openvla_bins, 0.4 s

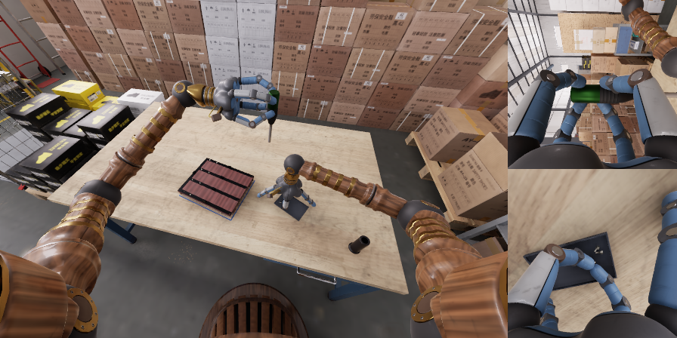R 160 162 940, 0 64 77, 20 -75 63, 0, tips 0 -9 163, 134 0 167, 0 9 161, -140 0 163. L 55 -204 571, 98 15 -11, -14 99 8, 39, tips 0 31 176, 30 2 177, -1 -28 176, -28 -2 176. Base. Head 0 50. Camera 836, 0 -64 -77

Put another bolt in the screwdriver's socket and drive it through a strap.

129 129 130 128 129 130 0 128 127 127 131 128 127 128 130 129 127 128 127 128 128 128 128 128 128 31 128 128 129 128 128 128 128 128 128 128 128 128 128 128 128 128 128
